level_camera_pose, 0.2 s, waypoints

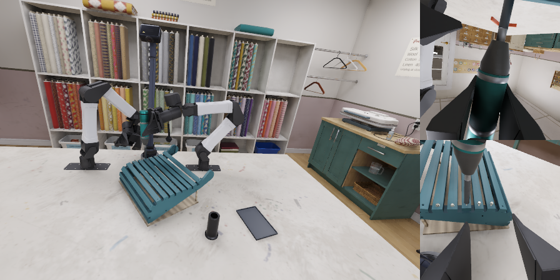R -335 413 859, 39 41 -83, -75 -38 -54, 62. L -274 327 817, -80 26 -54, 55 -3 -83, 37. Camera 556, 4 37 93, 99 -11 0
R416603465539541417425462446062 L432582454420526446555497417037

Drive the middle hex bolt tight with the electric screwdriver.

R416603465538541417425462446062 L432582454420526446555497417027
